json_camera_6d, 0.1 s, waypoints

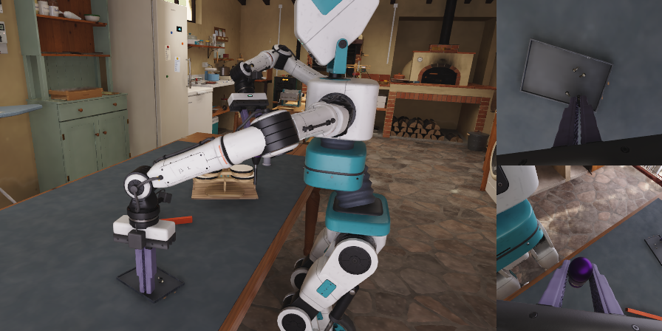R 32 -84 1190, 23 93 -29, -90 9 -42, 35. L -237 283 848, -4 96 29, 98 10 -19, 5. Base. Camera 1311, 4 -96 -29
{"right": {"position": [0.032, -0.084, 1.190], "rotation": [0.362, -0.355, -0.862, -0.904, 0.091, -0.417], "gripper": 0.035}, "left": {"position": [-0.237, 0.283, 0.848], "rotation": [0.213, -0.275, 0.938, 0.976, 0.097, -0.194], "gripper": 0.005}, "base": [0.000, 0.000, 0.000]}

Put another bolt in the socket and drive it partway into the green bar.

{"right": {"position": [0.032, -0.085, 1.191], "rotation": [0.352, -0.360, -0.864, -0.910, 0.086, -0.406], "gripper": 0.025}, "left": {"position": [-0.236, 0.285, 0.849], "rotation": [0.218, -0.274, 0.937, 0.975, 0.098, -0.198], "gripper": 0.008}, "base": [0.000, 0.000, 0.000]}
